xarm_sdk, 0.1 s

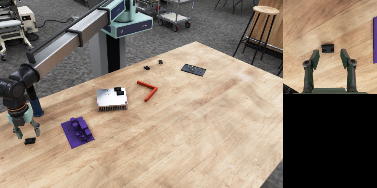R 607 -868 45, 1 1 -100, 44 90 1, 56. Base. Camera 1335 -912 723, -59 53 -61, 64 77 4
arm.set_servo_cartesian([606.6, -867.6, 44.5, 179.4, 0.1, 153.8])
arm.set_gripper_position(493)
base.move(0.0, 0.0, 0.0)

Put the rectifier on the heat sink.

arm.set_servo_cartesian([607.5, -867.9, 38.1, 179.5, 0.1, 153.8])
